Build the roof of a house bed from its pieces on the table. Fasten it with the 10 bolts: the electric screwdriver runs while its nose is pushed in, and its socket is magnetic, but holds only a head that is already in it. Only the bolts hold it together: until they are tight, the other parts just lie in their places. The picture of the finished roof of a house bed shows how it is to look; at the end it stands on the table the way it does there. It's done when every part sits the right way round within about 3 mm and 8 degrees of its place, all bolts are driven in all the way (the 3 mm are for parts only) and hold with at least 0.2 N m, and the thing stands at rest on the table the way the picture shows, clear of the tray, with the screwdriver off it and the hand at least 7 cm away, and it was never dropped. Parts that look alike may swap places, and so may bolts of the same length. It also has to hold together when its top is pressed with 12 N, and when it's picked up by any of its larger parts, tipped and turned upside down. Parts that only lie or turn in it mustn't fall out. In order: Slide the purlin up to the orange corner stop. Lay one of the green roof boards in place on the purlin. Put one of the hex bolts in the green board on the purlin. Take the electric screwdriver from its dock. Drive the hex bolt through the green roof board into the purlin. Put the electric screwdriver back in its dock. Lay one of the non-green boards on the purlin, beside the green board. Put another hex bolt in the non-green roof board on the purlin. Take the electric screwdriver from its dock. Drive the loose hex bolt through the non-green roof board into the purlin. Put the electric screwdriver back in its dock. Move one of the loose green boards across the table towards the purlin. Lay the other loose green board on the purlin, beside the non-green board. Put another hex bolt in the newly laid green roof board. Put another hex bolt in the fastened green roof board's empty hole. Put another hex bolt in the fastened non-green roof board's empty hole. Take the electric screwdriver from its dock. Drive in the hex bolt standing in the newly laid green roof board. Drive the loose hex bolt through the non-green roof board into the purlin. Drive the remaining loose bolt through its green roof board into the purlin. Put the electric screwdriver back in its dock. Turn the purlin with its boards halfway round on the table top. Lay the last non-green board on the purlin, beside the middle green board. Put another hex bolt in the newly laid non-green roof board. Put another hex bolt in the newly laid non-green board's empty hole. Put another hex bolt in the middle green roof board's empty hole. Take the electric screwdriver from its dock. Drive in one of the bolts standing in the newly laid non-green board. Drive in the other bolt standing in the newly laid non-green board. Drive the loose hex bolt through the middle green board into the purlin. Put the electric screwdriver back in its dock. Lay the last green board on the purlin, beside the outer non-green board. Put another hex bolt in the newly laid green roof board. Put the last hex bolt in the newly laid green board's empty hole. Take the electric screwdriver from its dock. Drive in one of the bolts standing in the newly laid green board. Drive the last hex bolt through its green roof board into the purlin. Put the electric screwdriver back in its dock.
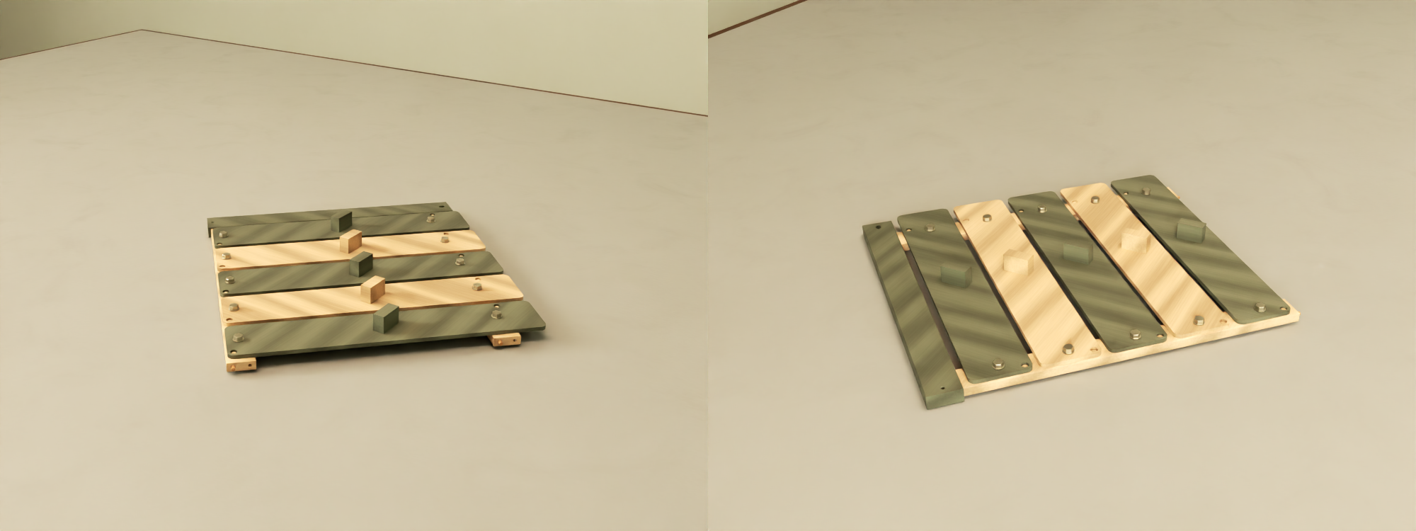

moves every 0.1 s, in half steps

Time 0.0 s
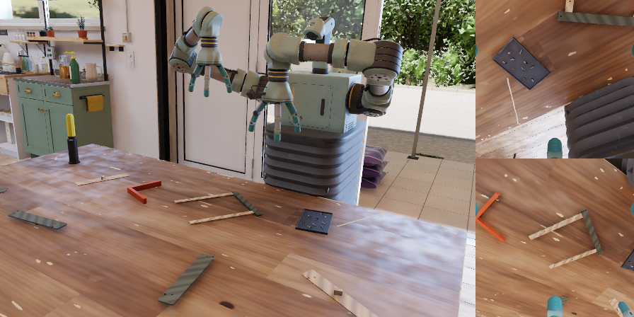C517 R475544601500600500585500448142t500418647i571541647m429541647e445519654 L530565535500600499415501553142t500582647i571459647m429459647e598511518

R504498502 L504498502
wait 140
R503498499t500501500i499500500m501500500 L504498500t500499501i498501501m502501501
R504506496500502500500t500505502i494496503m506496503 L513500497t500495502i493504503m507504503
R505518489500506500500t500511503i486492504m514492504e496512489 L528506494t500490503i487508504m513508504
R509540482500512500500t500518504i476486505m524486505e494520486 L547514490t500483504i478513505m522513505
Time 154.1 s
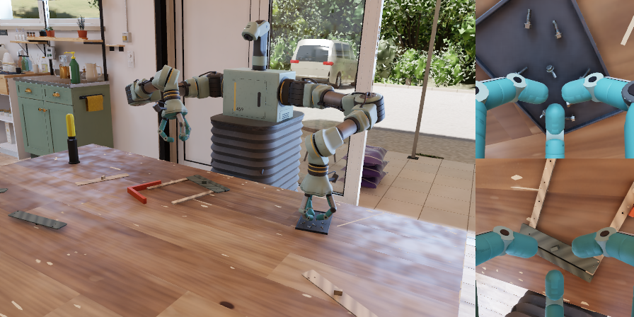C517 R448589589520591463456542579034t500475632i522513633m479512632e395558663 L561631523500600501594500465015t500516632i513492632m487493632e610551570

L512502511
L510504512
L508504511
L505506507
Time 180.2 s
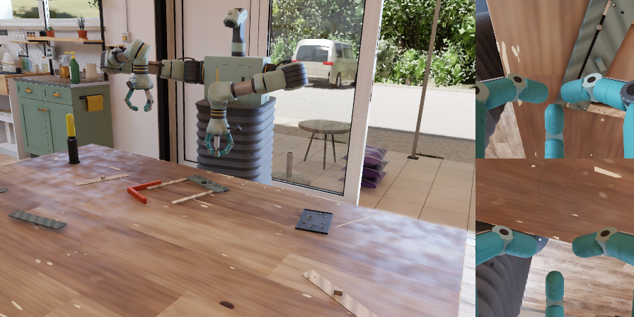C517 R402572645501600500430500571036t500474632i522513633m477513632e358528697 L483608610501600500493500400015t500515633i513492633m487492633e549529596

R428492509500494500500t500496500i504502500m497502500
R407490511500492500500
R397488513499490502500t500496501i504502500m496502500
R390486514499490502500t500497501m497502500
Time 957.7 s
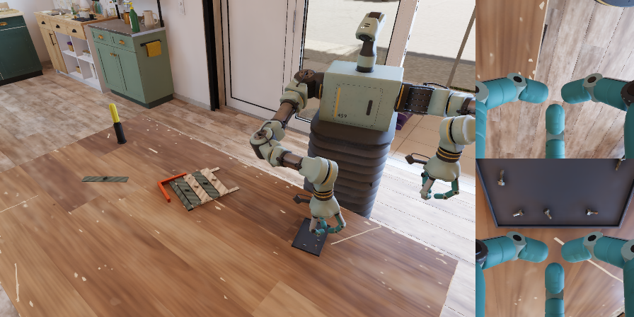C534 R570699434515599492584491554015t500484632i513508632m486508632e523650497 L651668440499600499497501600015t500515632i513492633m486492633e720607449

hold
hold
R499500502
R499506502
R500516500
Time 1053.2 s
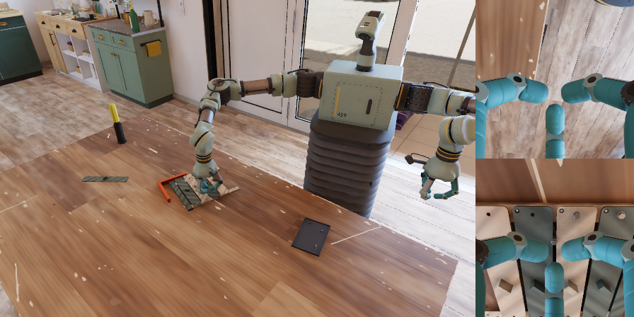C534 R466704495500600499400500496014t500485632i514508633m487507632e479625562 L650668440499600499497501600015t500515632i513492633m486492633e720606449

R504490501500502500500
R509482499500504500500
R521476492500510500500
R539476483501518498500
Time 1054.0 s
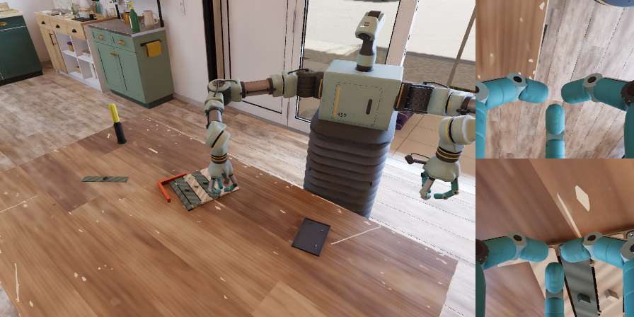C534 R483699487501600501403501524014t500485632i513508633m487507632e480625557 L650668440499600499497501600015t500515632i513492633m486492633e720606449

R607502455501546498500
R607502455501546498500t500501500i499499500m501500500
R607500455501546496500
R605498455503546497500
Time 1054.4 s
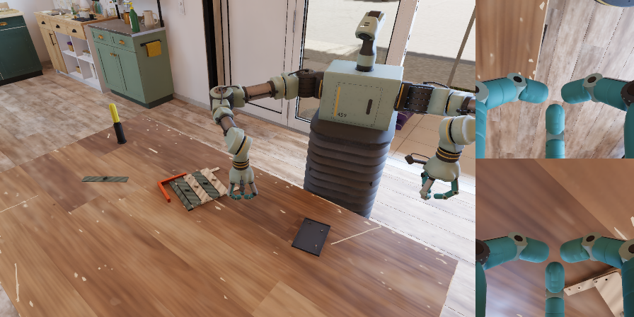C534 R503700478503600501414502551012t500485632i512507633m488507632e482628546 L650668440499600499497501600015t500515632i513492633m486492633e720606449

R602498458503546497500
R604498458503546499500i499500500
R604498458503546499500i500501500
R607498457503546499500i501500500
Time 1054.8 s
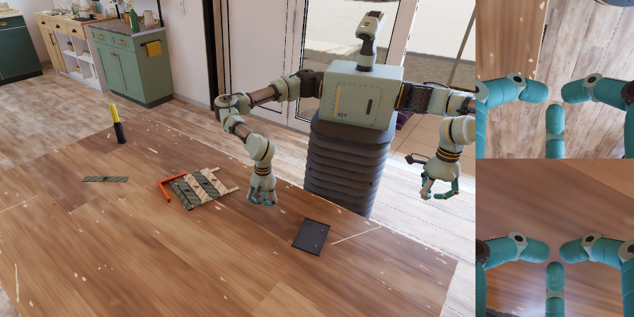C534 R523700470504600502433501575012t500486633i512507633m488507632e487631532 L650668440499600499497501600015t500515632i513492633m486492633e720606449

R605500455503546499500i501500500
R605500455503546499500i500499500
R605502455503546499500t500502499i496498498m503498498
R605502455503546499500t500504497i494497496m506497496
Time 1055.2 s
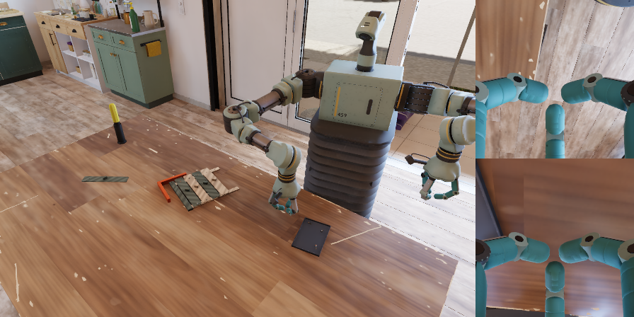C534 R543701461505600503459500591009t500487632i511506632m489506631e497635517 L651668440499600499497501600015t500515632i513492633m486492633e720606449

R605502455503546499500t500501500i500500501m500500501
R604502454503546499500t500499501i501501502m498501502
R601504455504546499500t500499502i503501502
R596506458504544499500m499500501
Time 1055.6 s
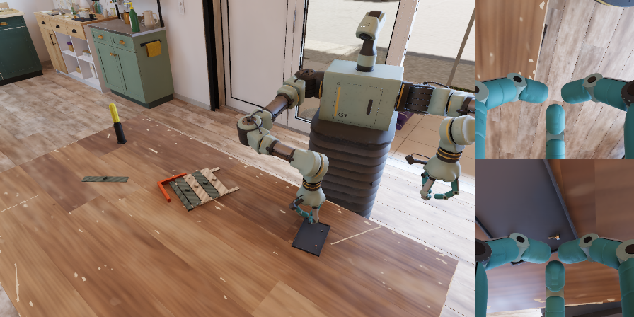C534 R563702452507600504487497599009t500487633i511506633m489507632e510640503 L651668440499600499497501600015t500515632i513492633m486492633e720606449

R582514468503538499500
R564520477501528498500
R540522486500518500500
R521522494500510500500
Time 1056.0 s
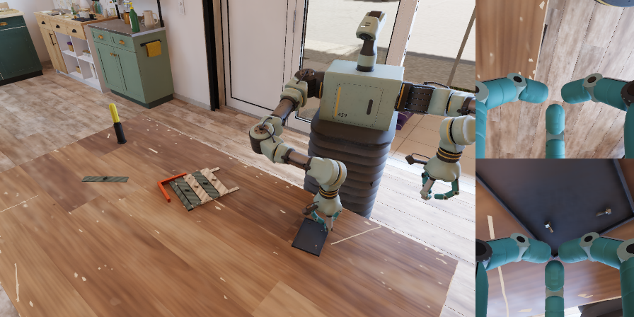C534 R574706447508600504505495600010t500487633i511506632m489506633e521644496 L651668440499600499497501600015t500515632i513492633m486492633e720606449

R507516498
hold
R501500503
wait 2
R499498504
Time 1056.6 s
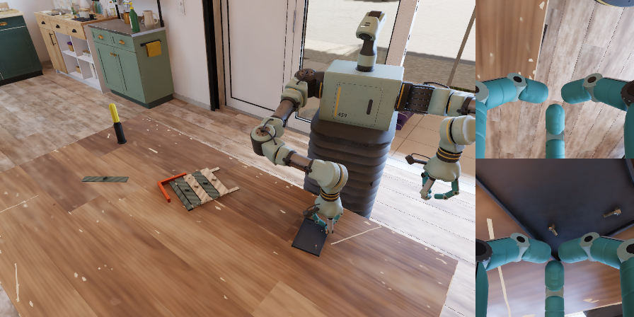C534 R575708447508600504506496600010t500487633i511506632m489506633e522646496 L651668440499600499497501600015t500515632i513492633m486492633e720606449

hold
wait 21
R497500501500502500500
R492502498500504500500
R489502496500504500500
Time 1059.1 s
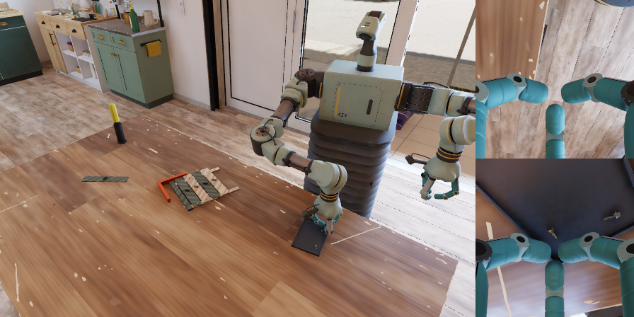C534 R574708446508600504507496600010t500487633i511506632m489506633e522646496 L651668440499600499497501600015t500515632i513492633m486492633e720606449

R486502498500506500500
R488504498
R490504499500504500500
R494504500
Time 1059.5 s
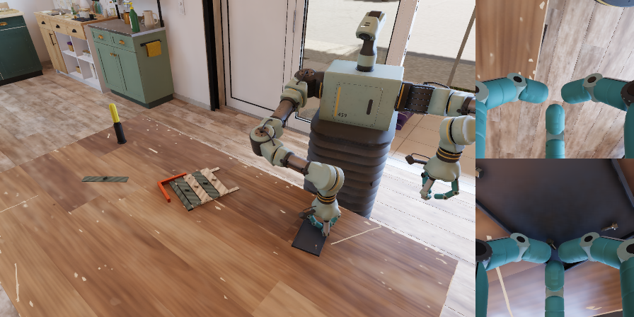C534 R572709446508600504510495599010t500487633i511506632m489506633e521647496 L651668440499600499497501600015t500515632i513492633m486492633e720606449

R497504501
R499504502
R501504503
hold
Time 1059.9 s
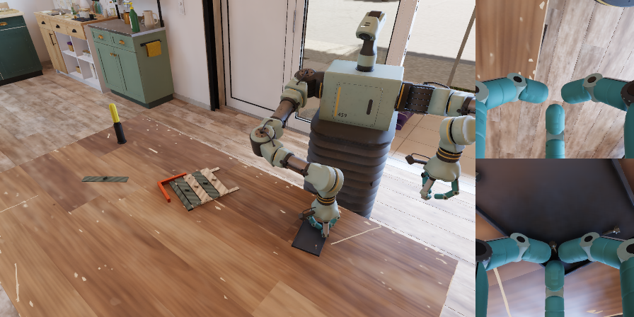C534 R572711446508600504510495599010t500487633i511506632m489506633e522647497 L651668440499600499497501600015t500515632i513492633m486492633e720606449

hold
Rt500501500i499500500m501500500
Rt500505500i496498500m505498500
Rt500505500
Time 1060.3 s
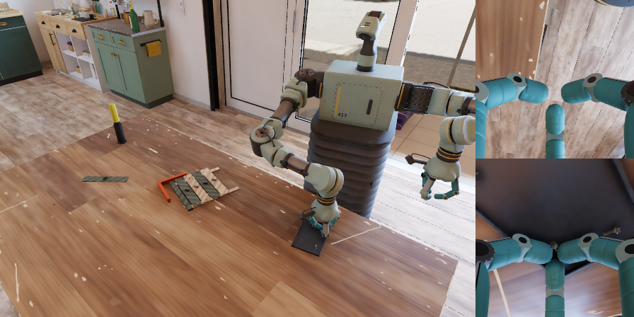C534 R572711446508600504510495599005t500490633i510505633m491506633e522648497 L651668440499600499497501600015t500515632i513492633m486492633e720606449

Rt500505500i496498500m505497500
Rt500505500i495498500m505497500
R499496502t500501499i499500499m501499499
R497492503t500501498i498499498m502498497
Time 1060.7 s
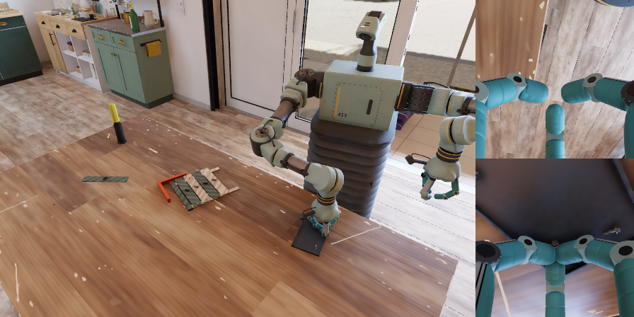C534 R572711446508600504510495599000t500493633i507504633m493504634e522647496 L651668440499600499497501600015t500515632i513492633m486492633e720606449

R497488503
R497482503t500503499i497498498m503497498
R499476502
R501470504
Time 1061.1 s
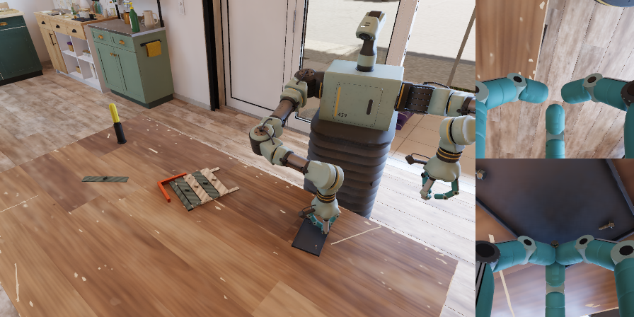C534 R572707446508600504510495599000t500493633i507504633m493504633e521646496 L651668440499600499497501600015t500515632i513492633m486492633e720606449

R501476504
R499486504
R499494502
hold
hold
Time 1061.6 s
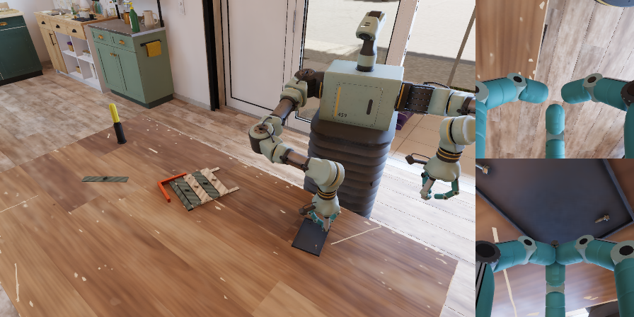C534 R572705446508600504510495599000t500493633i507504633m493504634e521644496 L651668440499600499497501600015t500515632i513492633m486492633e720606449

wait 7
Rt500503498
hold
hold
hold
R499496502
R499490502
R497482503
R490474505498496499500
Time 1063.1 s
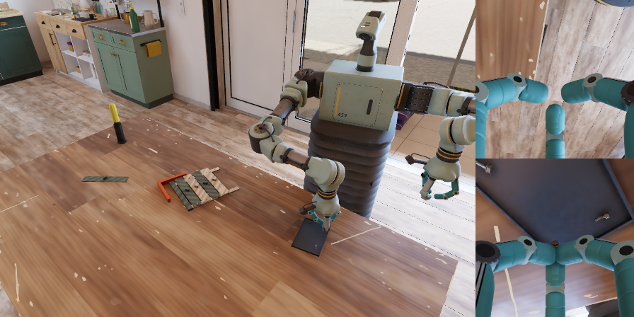C534 R572704446508600504510495599000t500493633i507504633m493504633e520643496 L651668440499600499497501600015t500515632i513492633m486492633e720606449

R477470511498492499500
R457472522498482499500
R434478529498472499500
R410488536496464501500
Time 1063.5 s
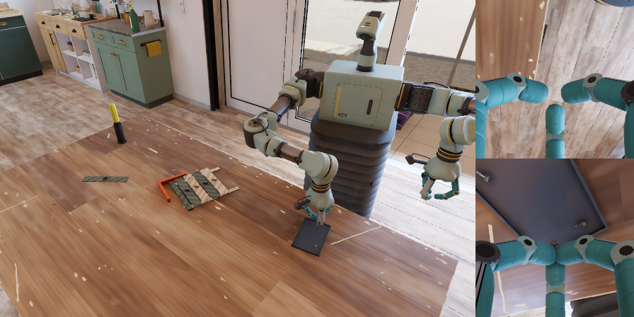C534 R567700448508600503502497600000t500493633i507504633m493504634e514639500 L651668440499600499497501600015t500515632i513492633m486492633e720606449

R396496542496458501500e430486559
R389498544496454501500
R388498545497454501500
R391496544497454501500
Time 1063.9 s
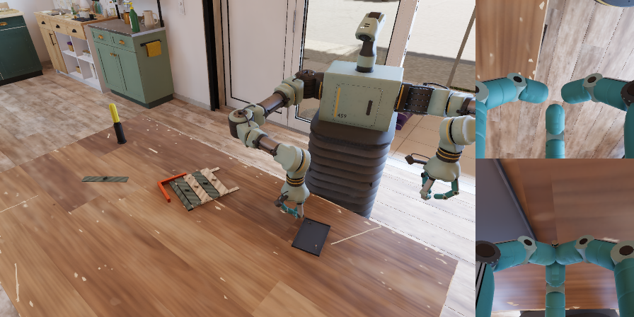C534 R544699456506600502471500596000t500493633i507504633m493504633e500636512 L651668440499600499497501600015t500515632i513492633m486492633e720607449

R392500547497454501500
R394502547497454501500
R392502547497454501500
R390500546497454501500
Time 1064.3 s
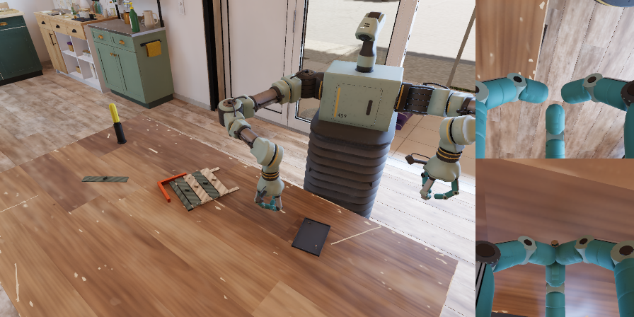C534 R527699463505600502447501585000t500493633i507504633m493504633e491631526 L651668440499600499497501600015t500515632i513492633m486492633e720607449

R390500546497454501500
R391500544497454501500i497499498
R391500542497454501500
R389502544497454501500
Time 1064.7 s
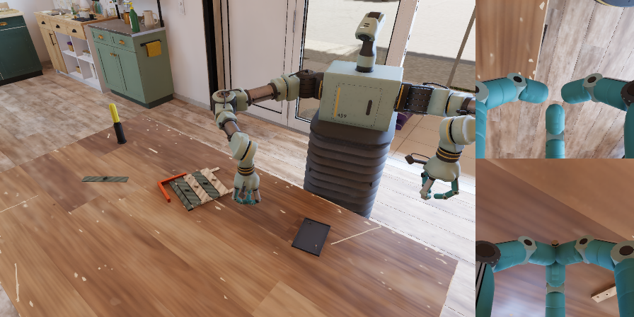C534 R503700472504600502422502563000t500493633i507505633m493505634e484628539 L650668440499600499497501600015t500515632i513492633m486492633e720607449

R391500544497454501500
R392500547497454503500
R395500545497454503500
R393502545497454503500
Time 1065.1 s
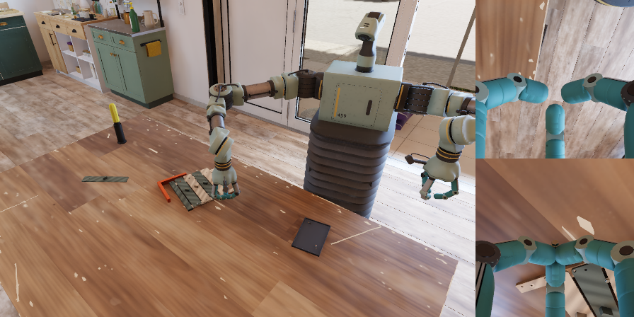C534 R483701481502600501407502537000t500493633i507505633m493505634e481626549 L650668440499600499497501600015t500515632i513492633m486492633e720607449

R395502543499454502500
R398504542499454502500
R408508535499458502500
R425516530499466504500
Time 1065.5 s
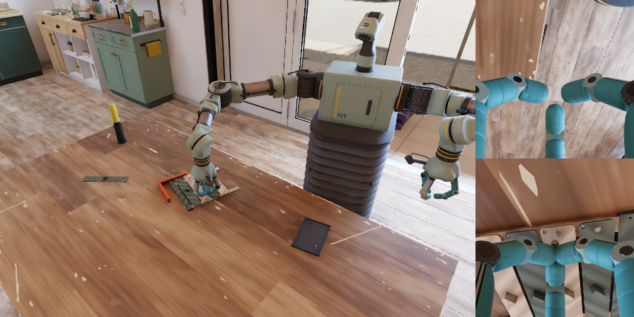C534 R463702488501600501400501509000t500493633i507505633m493505634e480625554 L650668440499600499497501600015t500515632i513492633m486492633e720607449

R447522520499476502500
R470524513499486502500
R488520504
R499512502
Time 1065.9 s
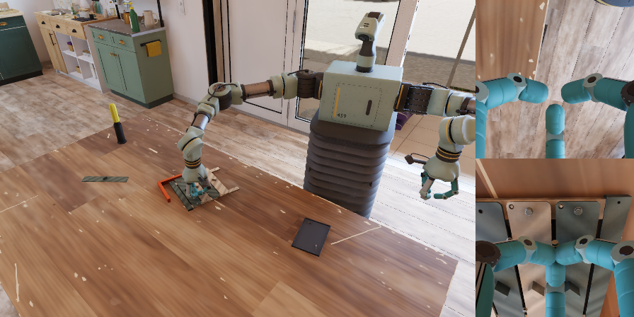C534 R456707491501600501400501497000t500493633i507505633m493505634e480628554 L650668440499600499497501600015t500515632i513492633m486492633e720607449

hold
R502498501
hold
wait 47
R501498503500498500500
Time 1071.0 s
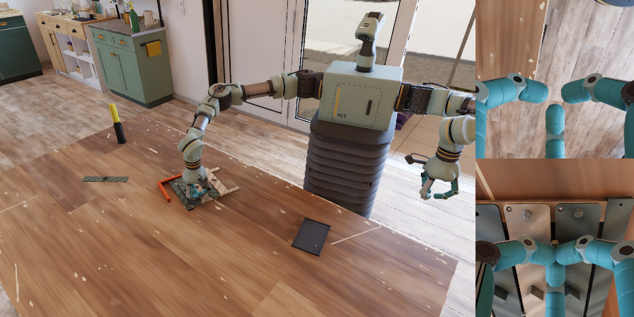C534 R456708491500600501400500497000t500493633i507505633m493505634e480628554 L650668440499600499497501600015t500515632i513492633m486492633e720607449

R501500503
R503502503
R505504504
hold
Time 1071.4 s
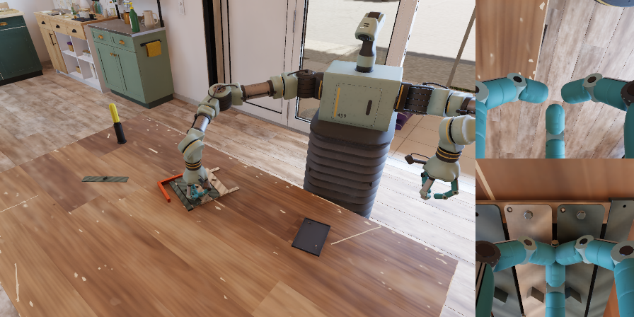C534 R456709491500600501400500496000t500493633i507505633m493505634e480628554 L650668440499600499497501600015t500515632i513492633m486492633e720607449

R504502501
Rt500502499i497499499m503498498
R502500501t500501499i499499499m501499499
Rt500499500i501500500m499500500
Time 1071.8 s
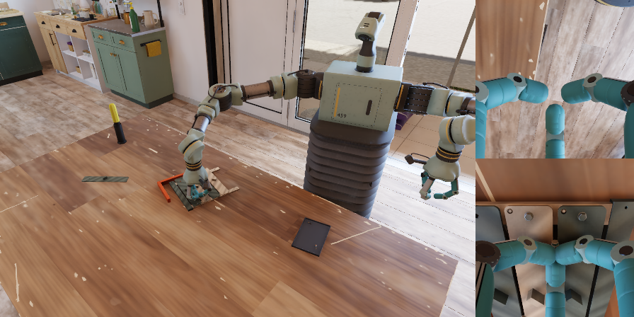C534 R456709491500600501400500496000t500493633i507504633m493505633e480629554 L650668440499600499497501600015t500515632i513492633m486492633e720607449

Rt500497500i502501500m497501500
Rt500497500
Ri501501500m498501500
hold
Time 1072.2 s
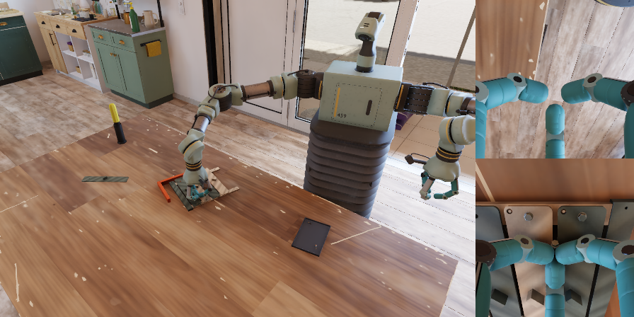C534 R456709491500600501400500496004t500490633i508505633m491505633e480629554 L650668440499600499497501600015t500515632i513492633m486492633e720607449

Rt500499500
R500498500
hold
R500498500i501501500
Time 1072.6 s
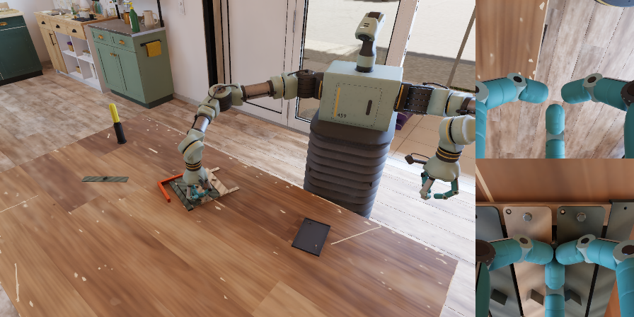C534 R456709491500600501400500496004t500490633i508505633m491505633e480629554 L650668440499600499497501600015t500515632i513492633m486492633e720607449

R498498499
hold
hold
Rt500497500i502501500m497502500
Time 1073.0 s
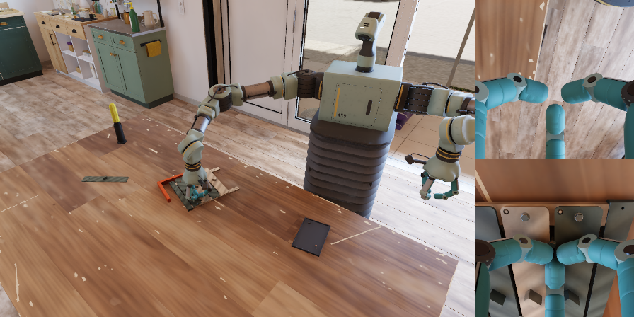C534 R455709490500600501400500496005t500489633i509506632m491505633e481629553 L650668440499600499497501600015t500515632i513492633m486492633e720607449

R500498500t500496500m496503500
Rt500496500i502501500m496503500
Rt500497500m497502500
Rt500496500i503501500m496502500
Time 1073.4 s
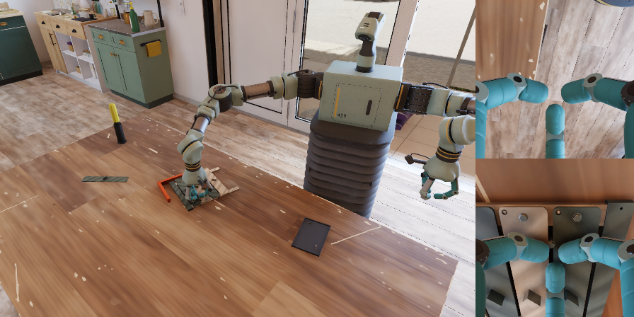C534 R455709490500600501400500496013t500485632i511507632m487508632e481629553 L650668440499600499497501600015t500515632i513492633m486492633e720607449

R503496503m498500500
R503492503t500499500m500500501
R503486503t500501500m501499500
R503478503
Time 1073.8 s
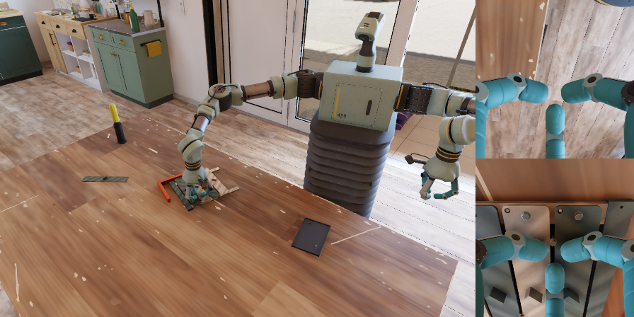C534 R455708490500600501400500496016t500484632i513507632m486508633e480628553 L650668440499600499497501600015t500515632i513492633m486492633e720607449

R505472504
R505470504
R504478501
hold
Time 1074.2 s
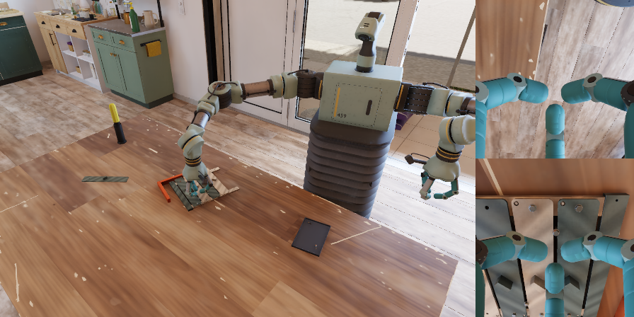C534 R456704491500600501400500496015t500484632i513507632m486508632e480626555 L650668440499600499497501600015t500515632i513492633m486492633e720607449

R502494501
hold
R501496503
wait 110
R504492501
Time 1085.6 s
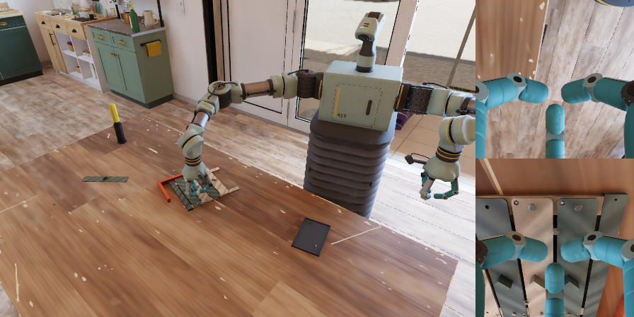C534 R456704491500600501400500496015t500484632i513507632m486508632e480626555 L650668440499600499497501600015t500515632i513492633m486492633e720607449

R506484502
R516470503498508499500
R530456506498520499500
R551448511500538500500
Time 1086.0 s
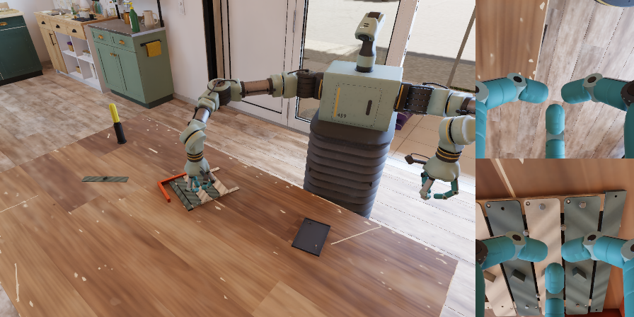C534 R459698491500600500400500505015t500484632i513507632m486508632e480624557 L650668440499600499497501600015t500515632i513492633m486492633e720607449

R575446514500552500500
R593446518500564500500
R601446520500570500500
R602446523500572500500
